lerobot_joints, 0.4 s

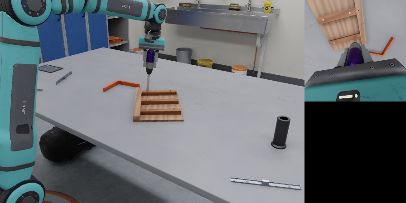R joints -15 9 94 5 80 -43, 701 194 155, -8 6 -100, -84 53 10, 35. Base. Camera 40 -858 526, 49 77 -41, 84 -54 -1
{"j1.pos": -15.4, "j2.pos": 8.8, "j3.pos": 94.4, "j4.pos": 4.6, "j5.pos": 80.3, "j6.pos": -43.5, "grip.pos": 32, "forward.pos": 0.0, "left.pos": 0.0, "turn_left.pos": 0.0}

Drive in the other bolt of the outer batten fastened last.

{"j1.pos": -11.3, "j2.pos": 13.7, "j3.pos": 89.4, "j4.pos": 11.8, "j5.pos": 89.1, "j6.pos": -48.1, "grip.pos": 22, "forward.pos": -0.1, "left.pos": 0.1, "turn_left.pos": 0.0}
